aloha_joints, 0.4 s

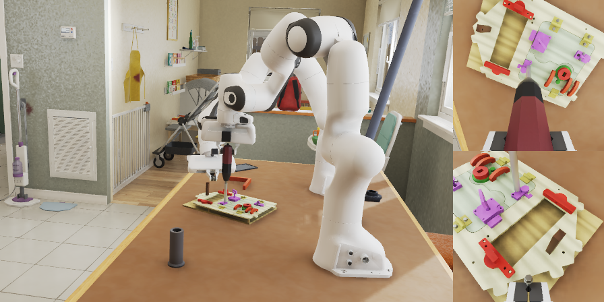R joints -13 32 27 124 51 50 38, 533 -136 80, -27 73 -63, 94 35 0, 2. L joints -22 7 64 131 -9 46 -43, 455 14 232, 1 -2 -100, -100 0 -1, 34. Camera 208 1623 590, 15 -96 -22, -99 -16 4
[-0.384, 0.128, 1.110, 2.278, -0.150, 0.799, -0.746, 0.43, -0.234, 0.561, 0.463, 2.170, 0.886, 0.867, 0.672, 0.02]

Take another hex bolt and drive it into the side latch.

[-0.382, 0.135, 1.107, 2.278, -0.155, 0.804, -0.745, 0.00, -0.200, 0.635, 0.475, 2.131, 0.912, 0.821, 0.666, 0.00]
